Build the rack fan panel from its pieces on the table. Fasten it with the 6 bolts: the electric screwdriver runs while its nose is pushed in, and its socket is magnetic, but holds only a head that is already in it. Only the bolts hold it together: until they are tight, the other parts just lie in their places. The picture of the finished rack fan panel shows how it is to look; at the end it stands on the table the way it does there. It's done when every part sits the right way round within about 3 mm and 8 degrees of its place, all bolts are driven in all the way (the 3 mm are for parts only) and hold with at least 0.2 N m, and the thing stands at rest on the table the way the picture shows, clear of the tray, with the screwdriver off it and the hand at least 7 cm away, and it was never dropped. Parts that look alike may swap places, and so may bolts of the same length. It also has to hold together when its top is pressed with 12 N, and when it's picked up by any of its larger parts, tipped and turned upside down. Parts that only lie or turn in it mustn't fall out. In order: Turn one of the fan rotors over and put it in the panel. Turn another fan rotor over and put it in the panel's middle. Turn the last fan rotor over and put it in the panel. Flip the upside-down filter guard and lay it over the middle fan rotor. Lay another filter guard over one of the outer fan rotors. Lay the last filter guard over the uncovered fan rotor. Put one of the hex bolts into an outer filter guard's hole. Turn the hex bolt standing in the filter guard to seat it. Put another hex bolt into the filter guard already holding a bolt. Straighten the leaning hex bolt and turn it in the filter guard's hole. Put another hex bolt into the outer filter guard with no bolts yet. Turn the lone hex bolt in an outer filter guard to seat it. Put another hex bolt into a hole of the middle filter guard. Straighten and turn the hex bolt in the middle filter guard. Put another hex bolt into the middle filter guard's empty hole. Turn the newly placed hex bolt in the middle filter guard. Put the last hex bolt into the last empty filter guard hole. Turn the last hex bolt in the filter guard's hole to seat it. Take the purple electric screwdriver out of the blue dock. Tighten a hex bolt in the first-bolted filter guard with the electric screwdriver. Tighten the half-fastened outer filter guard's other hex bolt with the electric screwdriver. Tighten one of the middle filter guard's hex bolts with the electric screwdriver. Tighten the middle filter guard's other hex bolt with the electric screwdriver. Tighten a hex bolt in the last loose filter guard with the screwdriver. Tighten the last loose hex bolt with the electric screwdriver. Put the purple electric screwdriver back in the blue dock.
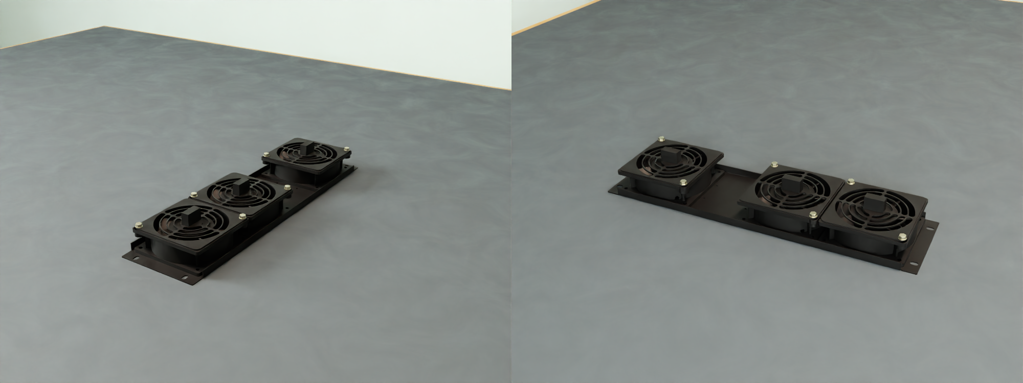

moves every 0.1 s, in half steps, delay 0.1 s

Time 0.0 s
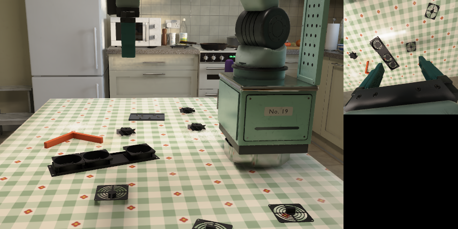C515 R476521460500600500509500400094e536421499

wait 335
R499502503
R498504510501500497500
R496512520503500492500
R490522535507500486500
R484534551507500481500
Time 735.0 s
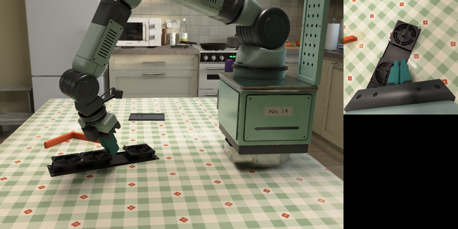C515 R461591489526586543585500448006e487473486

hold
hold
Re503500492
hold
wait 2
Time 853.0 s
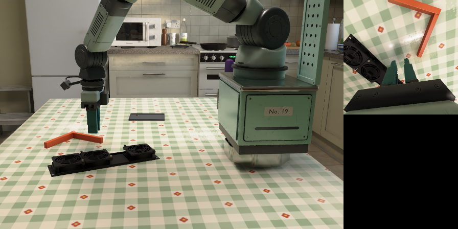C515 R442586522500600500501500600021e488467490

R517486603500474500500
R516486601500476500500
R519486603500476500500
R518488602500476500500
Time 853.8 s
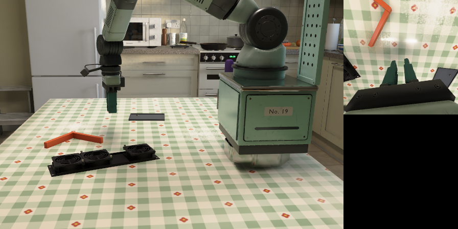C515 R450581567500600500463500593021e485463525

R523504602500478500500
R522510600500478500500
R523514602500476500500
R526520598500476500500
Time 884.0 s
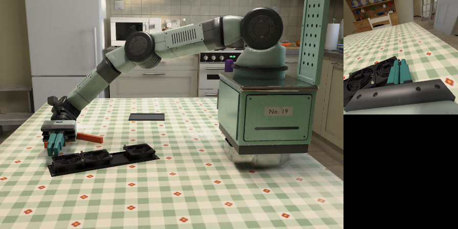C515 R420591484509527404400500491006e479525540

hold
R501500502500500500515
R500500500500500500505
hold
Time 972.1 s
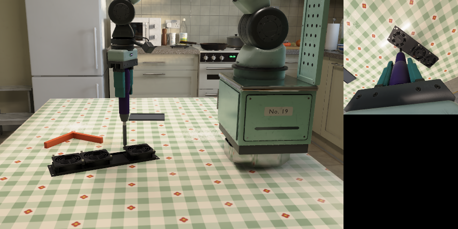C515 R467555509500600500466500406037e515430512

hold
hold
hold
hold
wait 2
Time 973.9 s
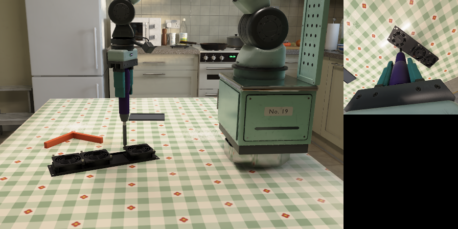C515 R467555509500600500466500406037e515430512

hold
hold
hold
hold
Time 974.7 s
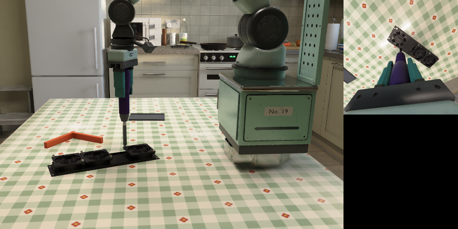C515 R467555509500600500466500406037e515430512

hold
hold
hold
hold
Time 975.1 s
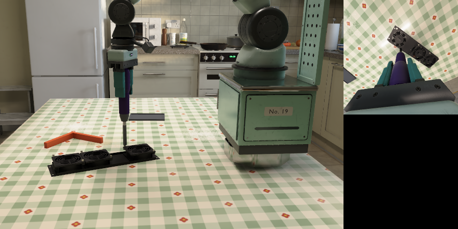C515 R467555509500600500466500406037e515430512

hold
hold
hold
hold
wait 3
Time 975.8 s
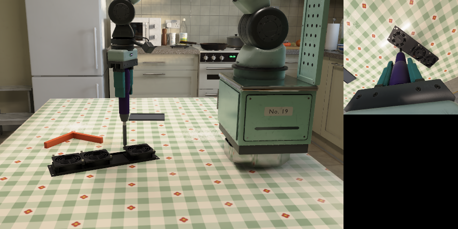C515 R467555509500600500466500406037e515430512

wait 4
R500502500
R500504500
hold
hold
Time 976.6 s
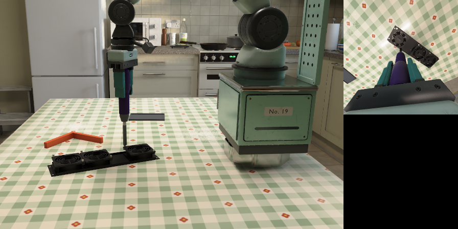C515 R467555509500600500466500406037e514430512

R500504500
hold
hold
hold
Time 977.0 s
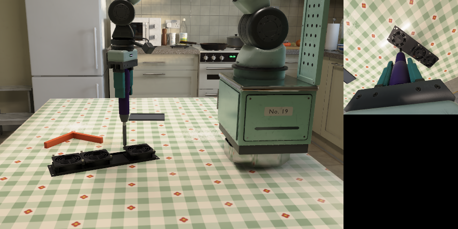C515 R467555509500600500466500406037e514430512

hold
R500504500
hold
R500504500
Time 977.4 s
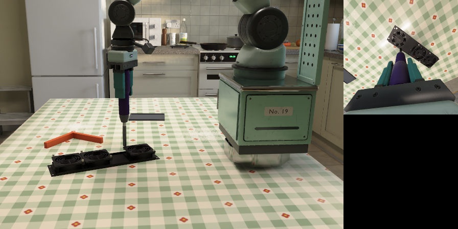C515 R467556509500600500466500406037e514431512

hold
hold
R500504500
hold
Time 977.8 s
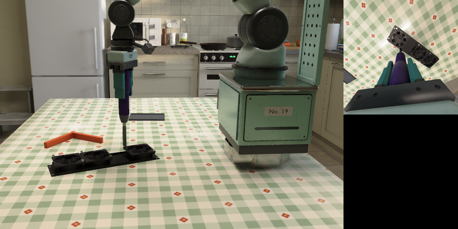C515 R467556509500600500466500406037e514431512

hold
R502504499
hold
R500504500
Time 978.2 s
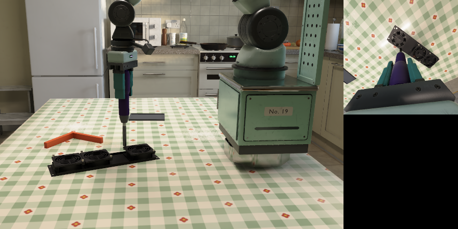C515 R467556509500600500466500406037e514431512

hold
hold
hold
R503506501
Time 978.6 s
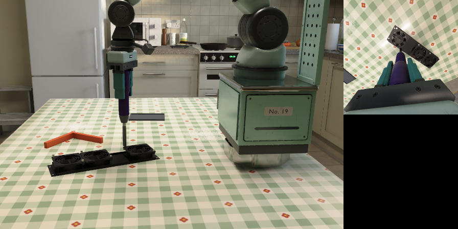C515 R466556509500600500466500406037e514431512

hold
R500504500
hold
hold
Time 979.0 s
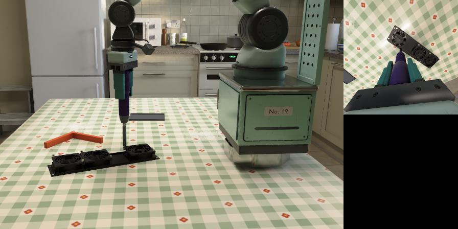C515 R466556509500600500466500406037e514431512

hold
hold
R502506499
hold
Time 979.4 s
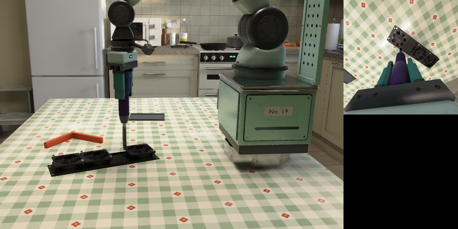C515 R467556509500600500466500406037e514431512

hold
hold
hold
hold
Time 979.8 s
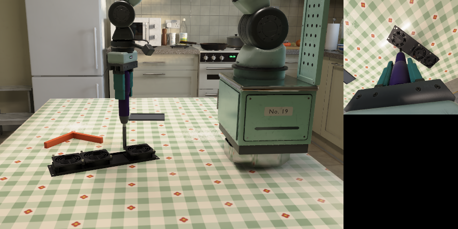C515 R467557509500600500466500406037e513431512

R501504502
hold
R500506500
hold
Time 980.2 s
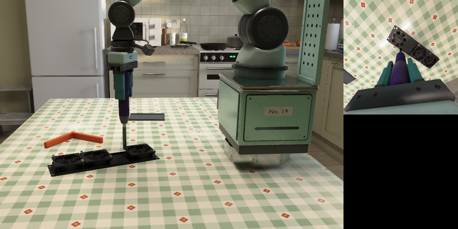C515 R467557509500600500466500406037e513431512

hold
hold
hold
hold
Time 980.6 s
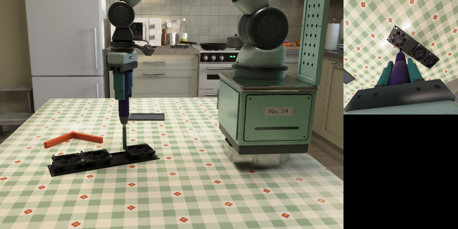C515 R466557509500600500466500406037e513431512

hold
hold
Re498502486
hold
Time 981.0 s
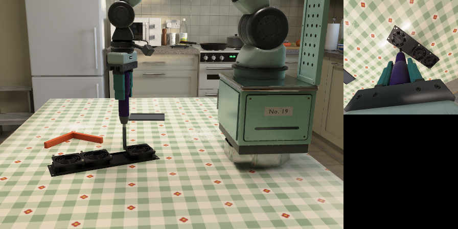C515 R466557509500600500466500406037e513431512

hold
hold
hold
hold
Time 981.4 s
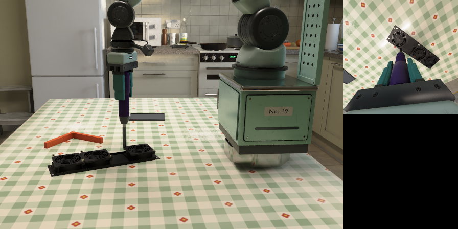C515 R466557509500600500466500406037e513431510

hold
hold
hold
hold
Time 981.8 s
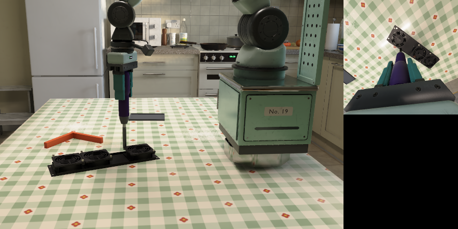C515 R466557509500600500466500406037e513431510

hold
hold
hold
hold
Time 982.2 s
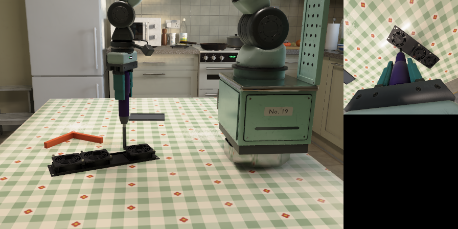C515 R466557509500600500466500406037e513431510

R501504497502500499500
R497502495505500497500
R494502487512500497500
R493504481515500495500
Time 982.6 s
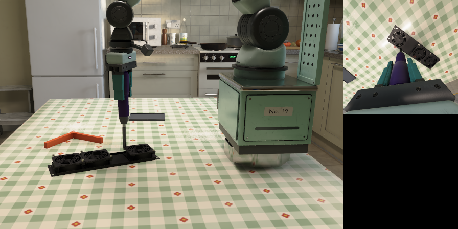C515 R466557508501600502466503406037e513432509

R491504476519500493500
R490506474521500493500
R491508471523500492500
R491510471523500492500
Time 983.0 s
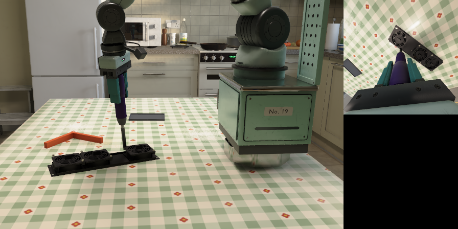C515 R464557501507598519467520408037e511436494

R491512471523500492500
R492512473521500493500
R492512473521500493500
R493514475521500493500
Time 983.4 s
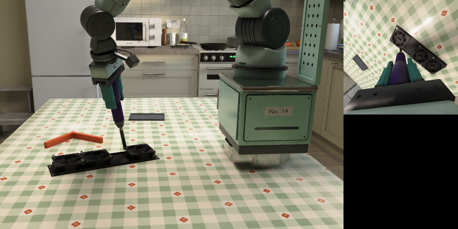C515 R462559496512593534469536412037e509442485

R493514481517500494500
R496510486511502495500
R499506494505502497500
R501502497
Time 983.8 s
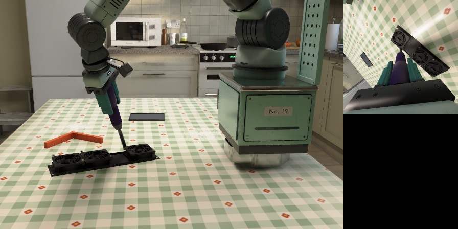C515 R460560492516588544470547417037e507449477

R500496500
R501492502
R501490502
R502490499
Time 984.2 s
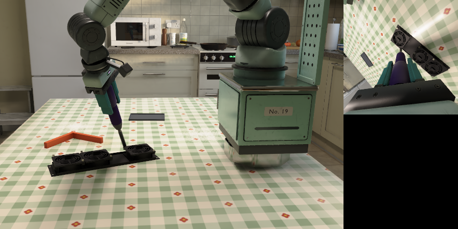C515 R461560492516589544470547417037e507449476

hold
hold
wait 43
R500496500500498500500
R497494499
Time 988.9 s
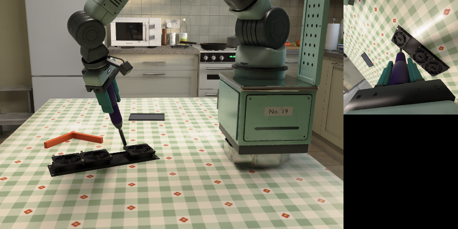C515 R461559492516588544470547417037e507449477

R498490496495492498500
R497482495487482495500
R497478493478470495500
R495474489469458495500
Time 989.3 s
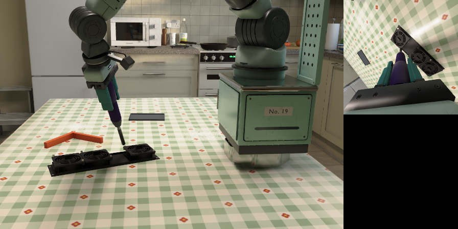C515 R460557491514591539479541411037e508446479

R495472489463448495500
R494470487462444498500
R496470486463446502500
R496472486468450502500
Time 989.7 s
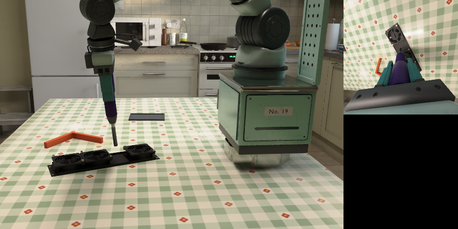C515 R459551488504599514520513403037e512435496

R495476489475458503500
R497484493484470503500
R498490496490484502500
hold
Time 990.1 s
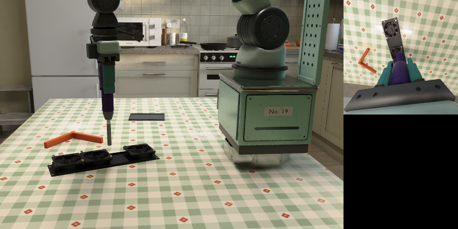C515 R458548486500600501542501409037e514432504

R500498500498498501500
hold
hold
hold
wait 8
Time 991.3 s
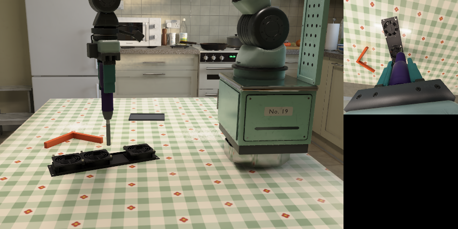C515 R458547486500600500543500410037e514432505

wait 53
R502500499
R503504501
R503512501
R505520502
R507524501
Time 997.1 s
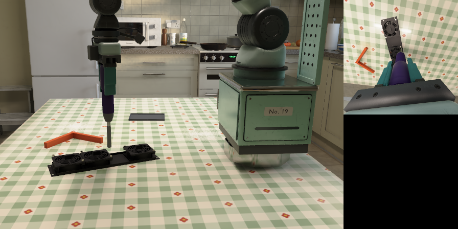C515 R459550486499600500543500410037e513433505

R505522502
R503516501
R502510499
R499506498
